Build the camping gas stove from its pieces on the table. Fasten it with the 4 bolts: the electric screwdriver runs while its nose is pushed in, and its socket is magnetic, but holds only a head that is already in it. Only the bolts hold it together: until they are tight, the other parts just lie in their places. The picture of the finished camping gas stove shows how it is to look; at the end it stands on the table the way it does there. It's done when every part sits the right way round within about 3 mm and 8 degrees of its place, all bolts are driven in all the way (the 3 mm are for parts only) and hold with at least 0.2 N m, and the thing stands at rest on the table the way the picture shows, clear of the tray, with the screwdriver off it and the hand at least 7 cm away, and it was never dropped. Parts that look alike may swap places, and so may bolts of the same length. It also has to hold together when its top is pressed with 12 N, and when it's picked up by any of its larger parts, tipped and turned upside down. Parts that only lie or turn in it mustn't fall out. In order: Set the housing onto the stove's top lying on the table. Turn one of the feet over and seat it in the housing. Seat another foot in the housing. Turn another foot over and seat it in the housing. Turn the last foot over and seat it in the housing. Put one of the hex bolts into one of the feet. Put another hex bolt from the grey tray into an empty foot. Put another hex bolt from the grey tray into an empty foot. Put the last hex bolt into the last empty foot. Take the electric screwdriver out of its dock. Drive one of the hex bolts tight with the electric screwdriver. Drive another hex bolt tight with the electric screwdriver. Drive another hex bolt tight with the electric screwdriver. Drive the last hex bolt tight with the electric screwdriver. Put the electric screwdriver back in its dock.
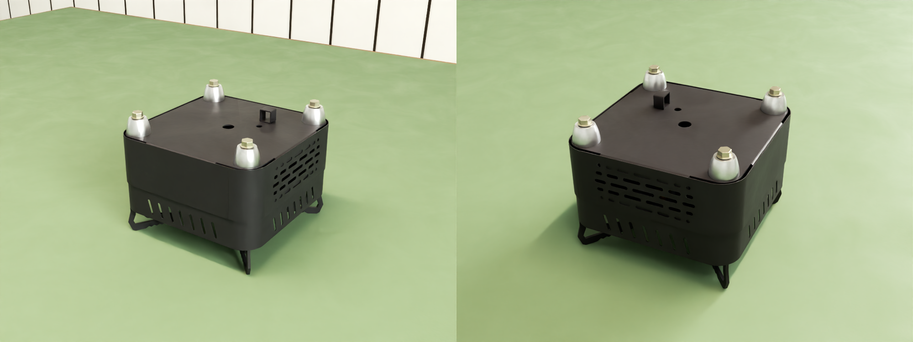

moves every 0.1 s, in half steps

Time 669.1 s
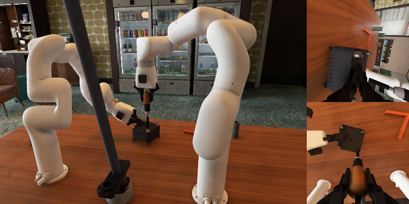C519 R494579492501600500594499465034e556503407 L481621516586547478545412489004e397512469

hold
hold
hold
hold
hold
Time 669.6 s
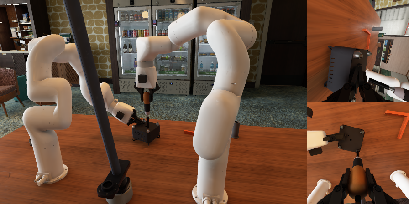C519 R494579492501600500594499465034e556503407 L481621516586547478545412489004e397512469

hold
hold
hold
hold
hold
